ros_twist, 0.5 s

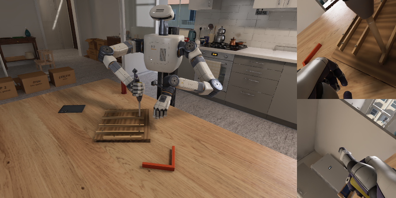R 611 138 236, 19 96 19, 94 -24 26, 0, tips 67 94 80, 21 42 83, 5 40 80, -11 39 78, -29 45 75. L 586 199 43, 0 0 -100, -100 9 0, 3, tips 18 -34 106, 18 -60 108, 7 -44 74, -10 -40 66, -21 -39 59. Base. Camera 1373 500 564, -82 -38 -43, -43 90 1

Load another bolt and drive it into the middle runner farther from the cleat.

right_twist: {linear: {x: 0.000, y: 0.000, z: -0.001}, angular: {x: 0.00, y: 0.00, z: 0.00}}
right_gripper: {position: 0.000}
right_thumb: {thumb_x: 0.000, thumb_y: 0.000, thumb_z: 0.000}
right_index: {index_x: 0.000, index_y: 0.000, index_z: 0.000}
right_middle: {middle_x: 0.000, middle_y: 0.000, middle_z: 0.000}
right_ring: {ring_x: 0.000, ring_y: 0.000, ring_z: 0.000}
right_little: {little_x: 0.000, little_y: 0.000, little_z: 0.000}
left_twist: {linear: {x: 0.000, y: 0.000, z: 0.000}, angular: {x: 0.00, y: 0.00, z: 0.00}}
left_gripper: {position: 0.003}
left_thumb: {thumb_x: 0.000, thumb_y: 0.000, thumb_z: 0.000}
left_index: {index_x: 0.000, index_y: 0.000, index_z: 0.000}
left_middle: {middle_x: 0.000, middle_y: 0.000, middle_z: 0.000}
left_ring: {ring_x: 0.000, ring_y: 0.000, ring_z: 0.000}
left_little: {little_x: 0.000, little_y: 0.000, little_z: 0.000}
cmd_vel: {linear: {x: 0.000, y: 0.000}, angular: {z: 0.000}}
